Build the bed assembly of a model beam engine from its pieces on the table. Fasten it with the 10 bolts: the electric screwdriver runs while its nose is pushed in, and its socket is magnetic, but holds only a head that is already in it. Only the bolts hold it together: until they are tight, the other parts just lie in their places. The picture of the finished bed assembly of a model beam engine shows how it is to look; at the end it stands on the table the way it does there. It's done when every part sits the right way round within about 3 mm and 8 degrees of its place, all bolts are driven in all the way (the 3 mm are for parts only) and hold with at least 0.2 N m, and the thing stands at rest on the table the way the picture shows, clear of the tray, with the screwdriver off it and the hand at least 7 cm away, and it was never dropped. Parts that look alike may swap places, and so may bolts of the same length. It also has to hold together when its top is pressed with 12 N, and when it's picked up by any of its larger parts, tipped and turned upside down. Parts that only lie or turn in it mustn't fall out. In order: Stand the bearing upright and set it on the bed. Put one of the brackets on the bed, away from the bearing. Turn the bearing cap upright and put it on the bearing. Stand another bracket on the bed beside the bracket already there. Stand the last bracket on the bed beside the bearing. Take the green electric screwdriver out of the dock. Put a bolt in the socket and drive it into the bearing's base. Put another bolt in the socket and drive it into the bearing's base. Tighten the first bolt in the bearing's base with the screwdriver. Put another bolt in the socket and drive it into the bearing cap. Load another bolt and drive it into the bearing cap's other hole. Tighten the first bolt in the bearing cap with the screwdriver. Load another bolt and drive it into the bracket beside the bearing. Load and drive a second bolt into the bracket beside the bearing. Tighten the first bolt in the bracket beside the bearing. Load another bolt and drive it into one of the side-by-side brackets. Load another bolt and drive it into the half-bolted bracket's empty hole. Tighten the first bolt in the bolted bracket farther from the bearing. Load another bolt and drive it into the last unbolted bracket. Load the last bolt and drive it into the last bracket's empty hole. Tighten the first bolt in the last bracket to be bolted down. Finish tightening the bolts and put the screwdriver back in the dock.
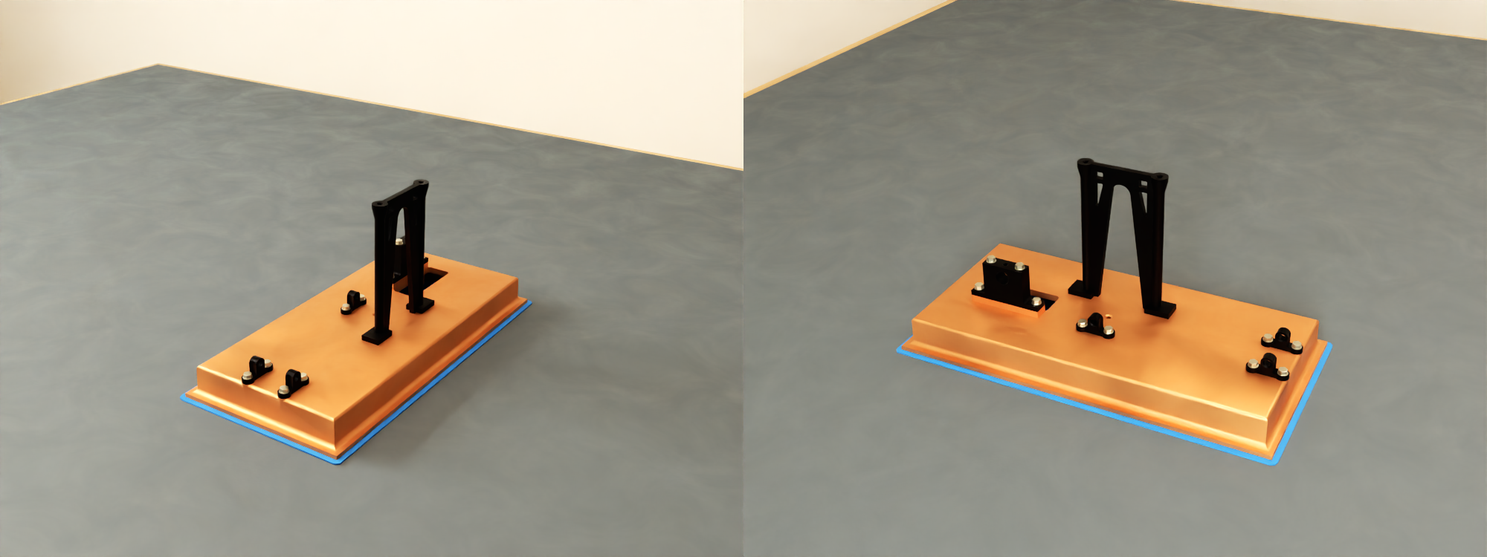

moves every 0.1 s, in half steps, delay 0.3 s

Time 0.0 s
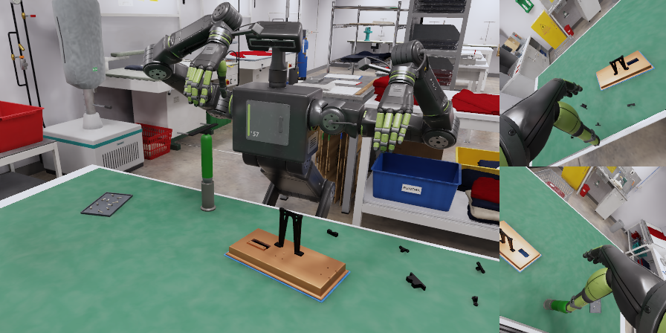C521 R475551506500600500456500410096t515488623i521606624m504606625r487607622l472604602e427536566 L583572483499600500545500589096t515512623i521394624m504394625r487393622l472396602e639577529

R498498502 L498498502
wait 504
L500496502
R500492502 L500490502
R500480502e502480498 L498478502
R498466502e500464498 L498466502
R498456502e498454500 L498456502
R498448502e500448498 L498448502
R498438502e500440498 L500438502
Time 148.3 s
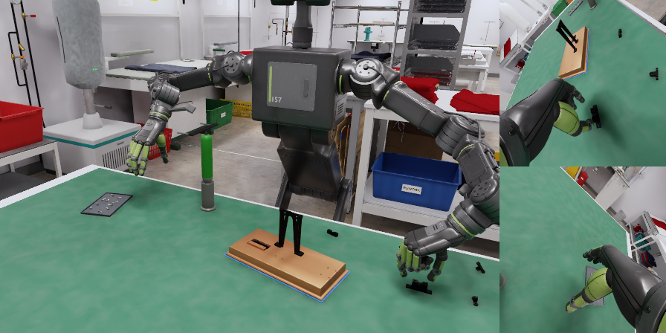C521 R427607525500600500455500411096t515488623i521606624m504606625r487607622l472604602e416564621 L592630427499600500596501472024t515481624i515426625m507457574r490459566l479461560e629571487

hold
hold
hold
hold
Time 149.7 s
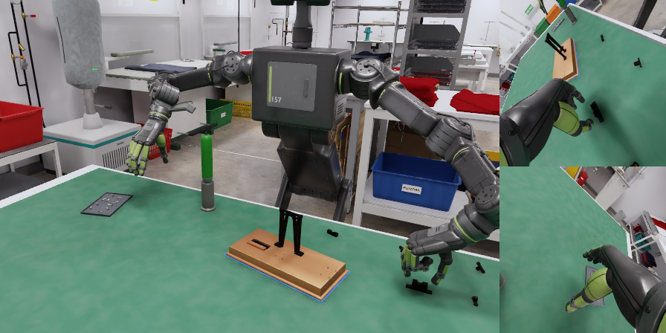C521 R427607525500600500455500411096t515488623i521606624m504606625r487607622l472604602e416564622 L593630425500600500590500456024t515481624i515426625m507457574r490459566l479461560e624571483

L506520511
L501516506
L500508502
hold
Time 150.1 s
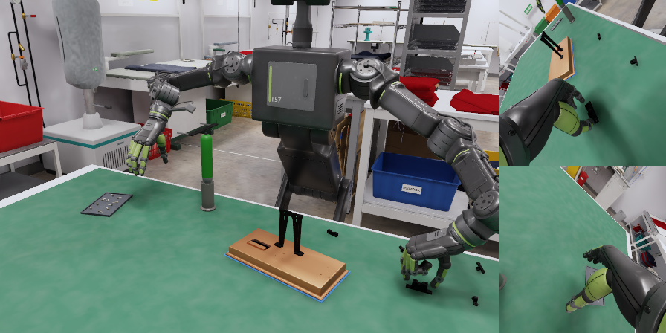C521 R427607525500600500455500411096t515488623i521606624m504606625r487607622l472604602e416564622 L594635428499600500590501455024t515481624i515426625m507457574r490459566l479461560e625572485

hold
Lt500499500i500501500
Lt500495500i500505500
hold
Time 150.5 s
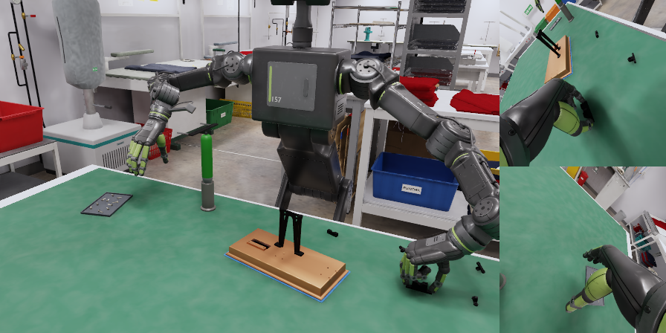C521 R427607525500600500455500411096t515488623i521606624m504606625r487607622l472604602e416564621 L594637428499600500590501455024t515481624i515426625m507457574r490459566l479461560e625573485

Lt500495500i500505500
Lt500496500i500505500
Lt500496500i500505500
Lt500501500i500503500
Lt500496499i500504499l500500499
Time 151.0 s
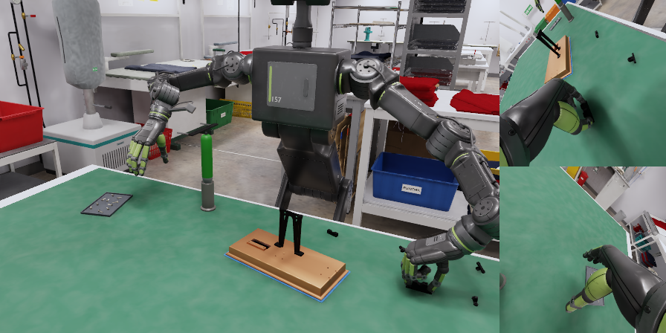C521 R427607525500600500455500411096t515488623i521606624m504606625r487607622l472604602e416564621 L594637428499600500590501455018t515476624i515430625m507457574r490459566l479461560e625573485

Lt501492498i501508498m500500498r500500498l500500498
Lt501488497i501511497m500500497r500500497l501500497
Lm500500497
Lt501488498i502512497m500500497r500500497l501499497
Lm500500497r499500497
Lm500500497l500500498
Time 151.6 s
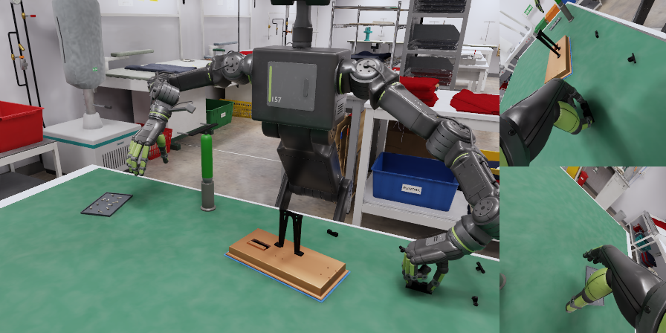C521 R427607525500600500455500411096t515488623i521606624m504606625r487607622l472604602e416564621 L594637428499600500590501455015t515475624i515433625m507457572r491459563l479461557e625573485

Lm500500497r500500497l500500498
Lm500500497l500500498
Lm500500497r500499497l500499498
Lm500500497l500499498
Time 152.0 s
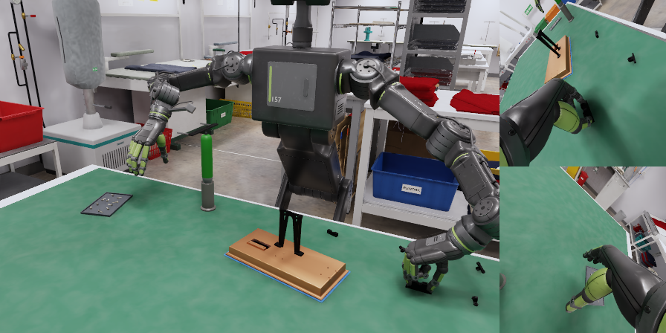C521 R427607525500600500455500411096t515488623i521606624m504606625r487607622l472604602e416564621 L594637428499600500590501455014t515474624i516433625m507457568r490460560l479461555e625573485

Lm500499498
L500496502m500499498r500499498l500499499
L496480501l500499499
L489462502500502500500m500499499r500499499
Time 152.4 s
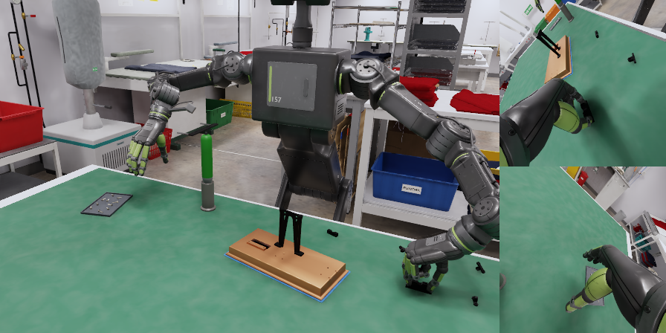C521 R427607525500600500455500411096t515488623i521606624m504606625r487607622l472604602e416564621 L594637428499600500590501455014t515474624i516433625m507456564r490459557l479459552e625573485

L457460500500504500500r499499499
L421470498500504500500t501488497
L403478498500504500500
L400482500500506500500r500499500
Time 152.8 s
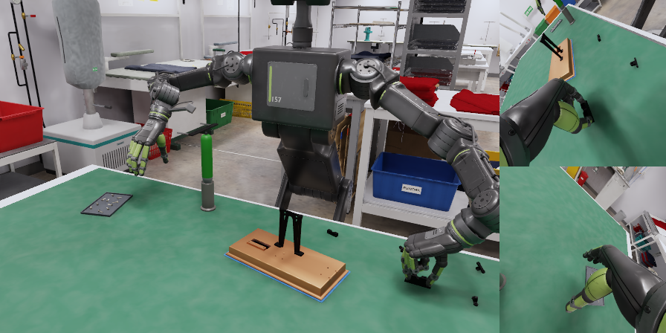C521 R427607525500600500455500411096t515488623i521606624m504606625r487607622l472604602e416564621 L590631428499600500589501454015t515474625i516433625m507455563r490458556l478458551e625571484

L401484506500506500500
L402488513498506500500e462504485
L403490521498506502500
L402490525500506502500
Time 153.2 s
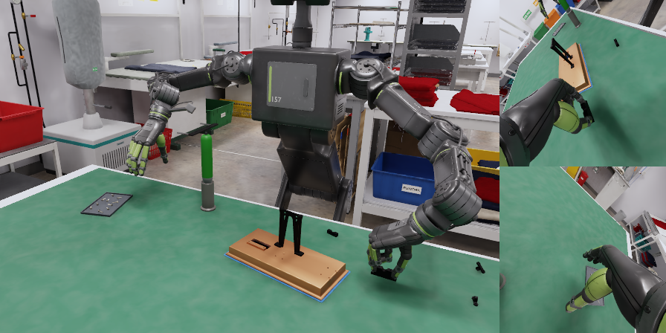C521 R427607525500600500455500411096t515488623i521606624m504606625r487607622l472604602e416564621 L568627428500600501587501450015t515474624i516433625m507455563r490457556l478458551e616573480

L406490527500506500500
L409488532500506500500
L410488536500506502500
L410486538500506502500e457502492
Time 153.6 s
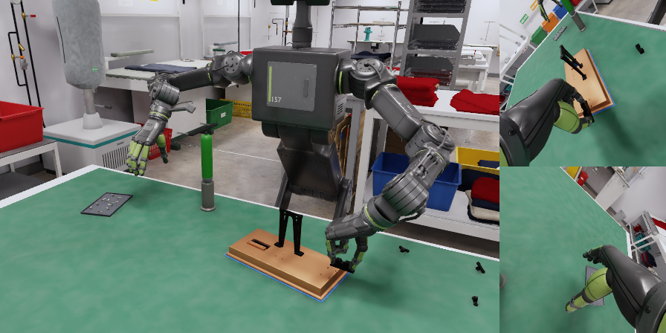C521 R427607526500600500455500411096t515488623i521606624m504606625r487607622l472604602e416564622 L546626433500600500584500446015t515474624i516433625m507455563r490457556l478458551e607575478

L413486541500506500500
L416486546500506500500
L421488553500506502500
L427486556500504502500
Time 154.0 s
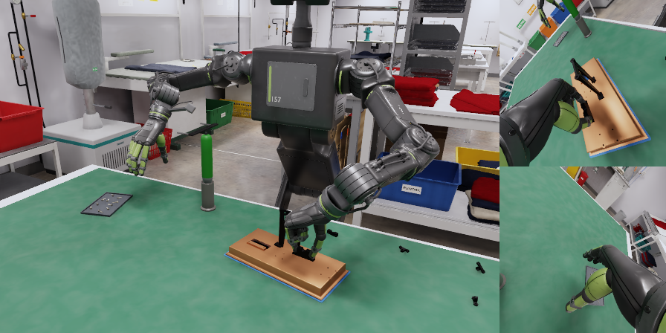C521 R427607526500600500455500411096t515488623i521606624m504606625r487607622l472604602e416564622 L529623441499600500582501443015t515474624i516433625m507455563r490457556l478458551e600576477

L433492557500504500500
L437500554500506500500
L461514534
L487526514e491508502
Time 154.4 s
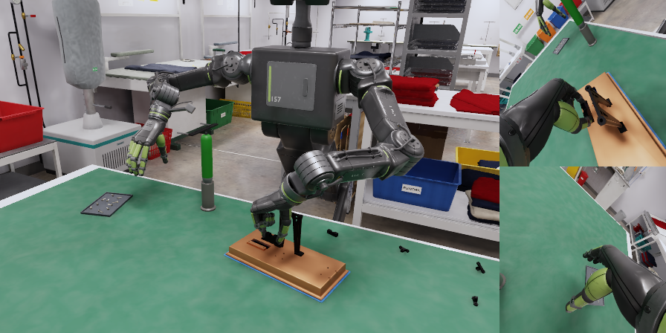C521 R427607526500600500455500411096t515488623i521606624m504606625r487607622l472604602e416564622 L511621452499600500580501440015t515474624i516433625m507455563r490457556l478458551e591578477

L502520502
hold
hold
hold
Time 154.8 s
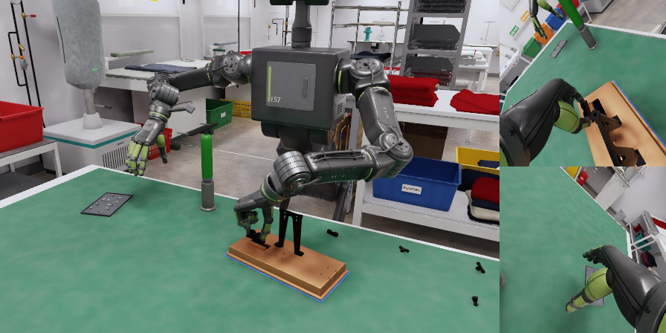C521 R427607526500600500455500411096t515488623i521606624m504606625r487607622l472604602e416564622 L504626459500600500578500438015t515474624i516433625m507455563r490457556l478458551e586580477

hold
hold
hold
Li501511497
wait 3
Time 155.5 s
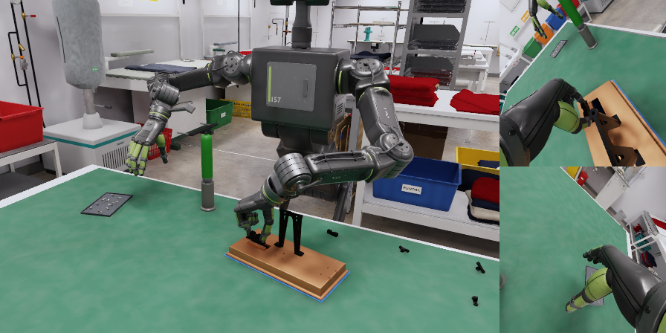C521 R427607526500600500455500411096t515488623i521606624m504606625r487607622l472604602e416564622 L504625458500600500578501438015t515474624i516433625m507455563r490457556l478458551e586580477

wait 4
L502500502
L503502507
L504506509
L503508505
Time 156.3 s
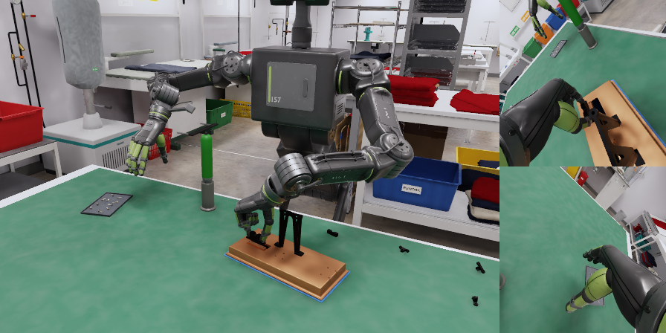C521 R427607526500600500455500411096t515488623i521606624m504606625r487607622l472604602e416564622 L504626459500600500578500438015t515474624i515433625m507455563r490457556l478458551e586580477

L502508500
L502506500
hold
L502500502
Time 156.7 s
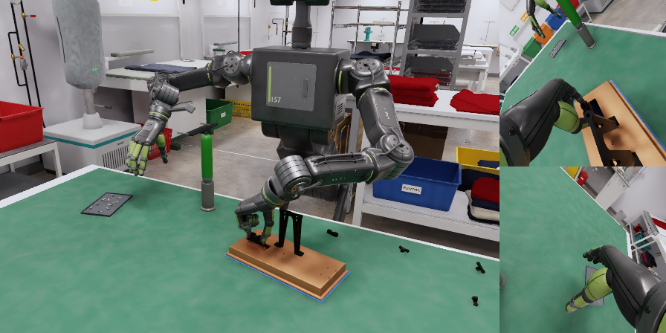C521 R427607526500600500455500411096t515488623i521606624m504606625r487607622l472604602e416564622 L504628460500600500578501438015t515474624i515433625m507455563r490457556l478458551e586581478

hold
hold
hold
hold
hold
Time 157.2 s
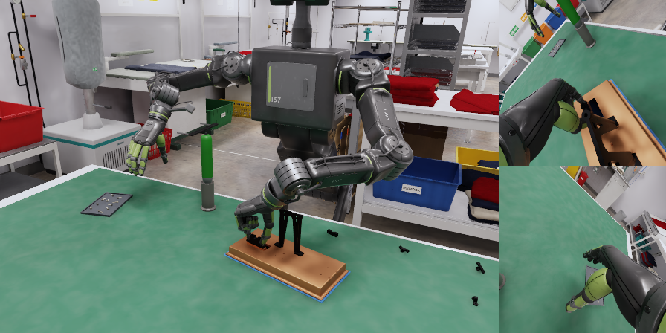C521 R427607526500600500455500411096t515488623i521606624m504606625r487607622l472604602e416564622 L504628460500600500578501438015t515474624i515433625m507455563r490457556l478458551e586582478

Lt501494499i501506499
Lt500499500i500501500
Lt500502500i500498500
Lt500504500i500496500
Lt500509500i500491500m500501502r500501502l500501501
Li500492500m500501506r500501505l500501504
Lt500505500m500502507r500501505l500502506
Lm500501507r500501505l501502506
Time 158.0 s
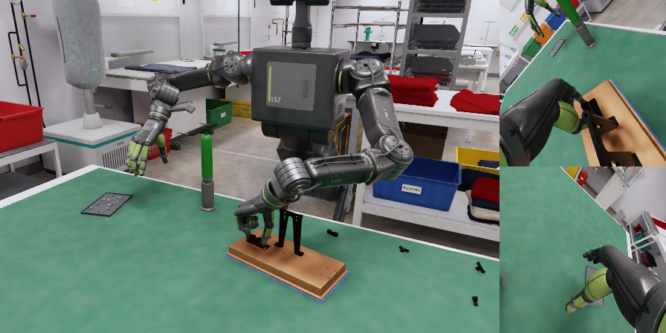C521 R427607526500600500455500411096t515488623i521606624m504606625r487607622l472604602e416564622 L504628460499600500578501438020t515477625i515430626m507455563r490457556l478458551e586582478

Lm500500506r500501505l501501504
Lr500501504l500500503
L504494501r500501503
L504486501l500500501
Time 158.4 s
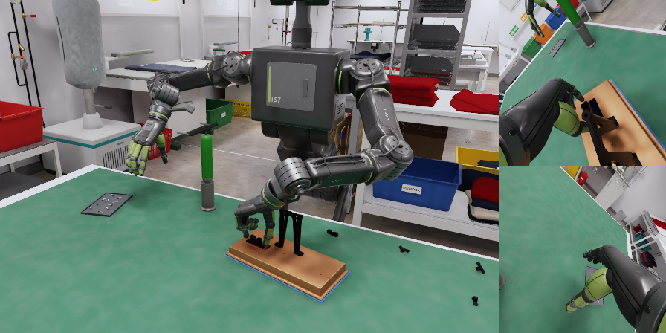C521 R427607526500600500455500411096t515488623i521606624m504606625r487607622l472604602e416564622 L504628460500600500578501438028t515483625i515423626m507457571r490458562l479461557e586581478

L500476498
L497472495
L495474493m499500501
L496482491
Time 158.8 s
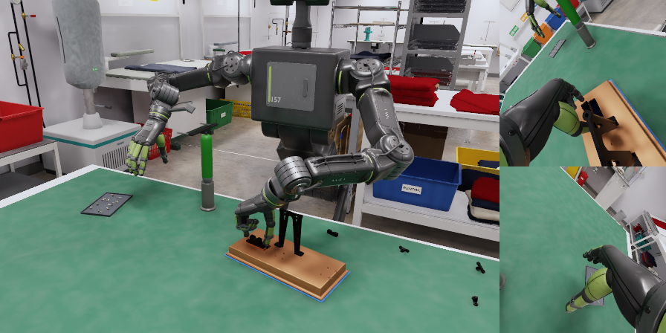C521 R427607526500600500455500411096t515488623i521606624m504606625r487607622l472604602e416564622 L504627460500600500578500438029t515484625i515423626m507456574r490460566l479461559e586581478

L495488493
L498492498i500501500
hold
hold
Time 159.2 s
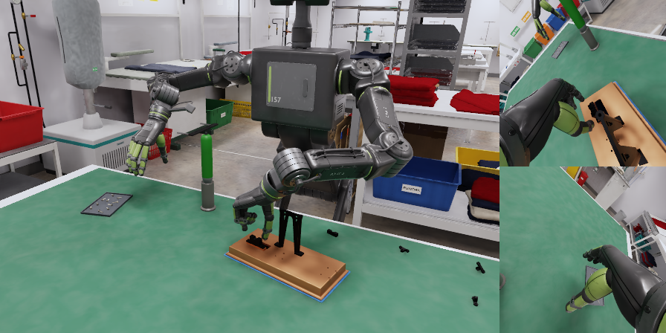C521 R427607526500600500455500411096t515488623i521606624m504606625r487607622l472604602e416564622 L503622458500600500578500438029t515484625i515423626m506456574r490460566l479461559e585579477

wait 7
L502498500
hold
hold
hold
hold
hold
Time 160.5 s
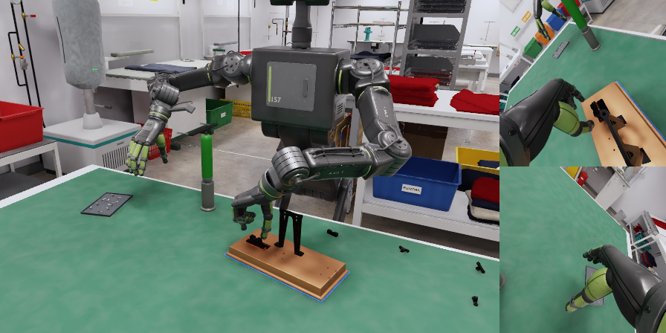C521 R427607526500600500455500411096t515488623i521606624m504606625r487607622l472604602e416564622 L503622457500600500578500438029t515484625i515423626m506456574r490460566l479461559e584578477

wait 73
L509498498t500490500i500510500
L525498486498498502500t500488500i500513500
L546500472t500488500i500513500
L567500455495494503500t500495500
L581500448493492503500t500496500
L589500447493492503500t500498499i500504499
L588500451493492503500t500493498i501508498m500500498r500500499l500500499e558488505
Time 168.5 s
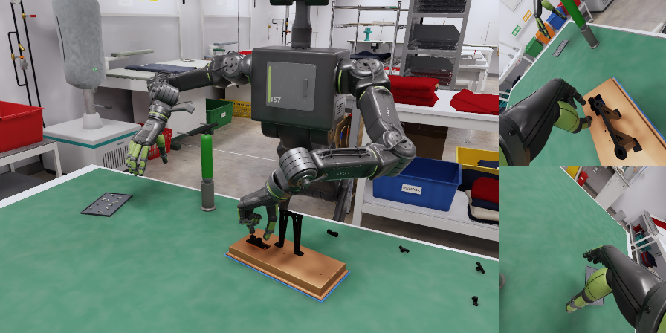C521 R427607526500600500455500411096t515488623i521606624m504606625r487607622l472604602e416564622 L509622453499600499579500439011t515472625i515436626m506456574r490460566l479461559e591578477

L590500453493492503500t500498500i500500499m501500500r500500501l500500501
L591500456493492503500i500498500l500500501
L592500464493492503500m500500501r500500501l500500501
L593500470493492505500
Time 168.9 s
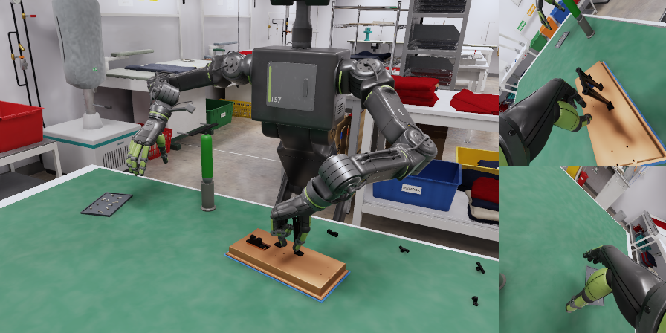C521 R427607526500600499455500411096t515488623i521606624m504606625r487607622l472604602e416564622 L526622442497600494583500444005t515469624i516441625m506456574r490460565l479461559e601577477

L595500471493492505500
L599502471493492503500
L601504472494492501500e550482517
L599502471493492503500
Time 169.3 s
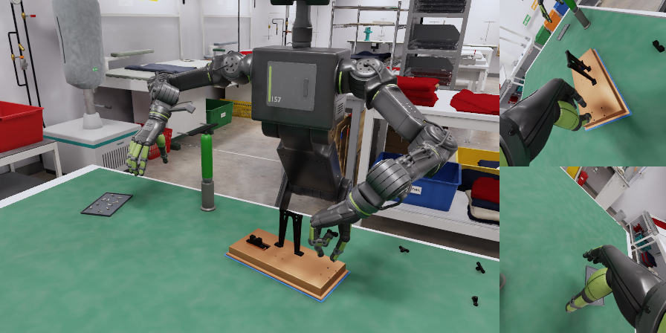C521 R427607526500600500455500411096t515488623i521606624m504606625r487607622l472604602e416564622 L548623432494599488586500450006t515468625i516439625m506456574r490460566l479461560e617575482

L597500471493492503500
L596500473493492503500
L595502479493492503500
L597502483493492503500
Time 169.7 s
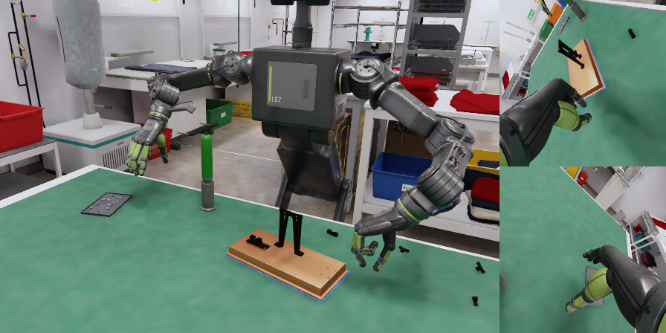C521 R427607525500600500455500411096t515488623i521606624m504606625r487607622l472604602e416564622 L570623424492598482590499455006t515468625i516439625m506456574r490460566l479461560e627572486

L601502490493492503500
L602500496493492503500
L601500502493492503500
L597502503493492503500
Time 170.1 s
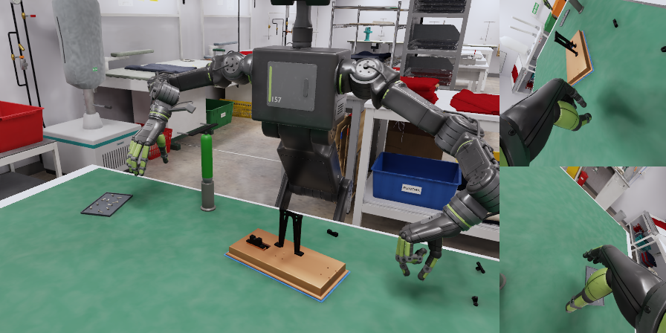C521 R427607525500600500455500411096t515488623i521606624m504606625r487607622l472604602e416564622 L592624419491597477592500461006t515468625i516439625m506456574r490460566l479461560e634569490

L589510502496492501500
L569518502496494501500
L534526502
L510526502
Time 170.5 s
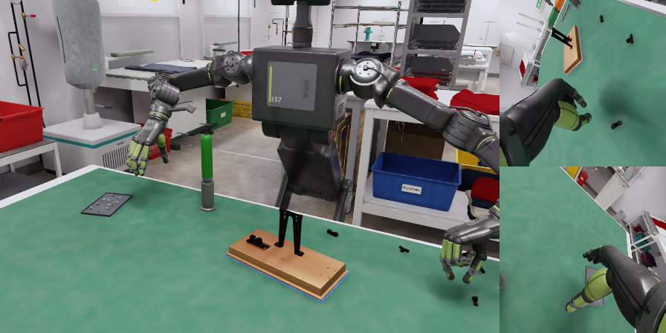C521 R427607525500600500455500411096t515488623i521606624m504606625r487607622l472604602e416564621 L614625418490595472594500467006t515468625i516439625m506456574r490460566l479461560e639567493

L500514502
hold
hold
hold
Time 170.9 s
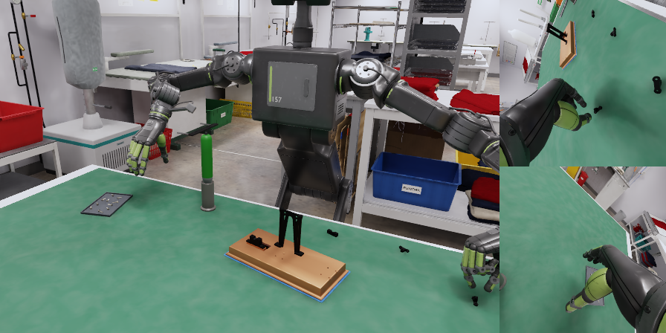C521 R427607525500600500455500411096t515488623i521606624m504606625r487607622l472604602e416564621 L621631418490595470595501469006t515468625i516439625m506456574r490460566l479461560e638569493

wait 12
L500498502
L500502502
L499508504
L499510504e500498498
L499508504
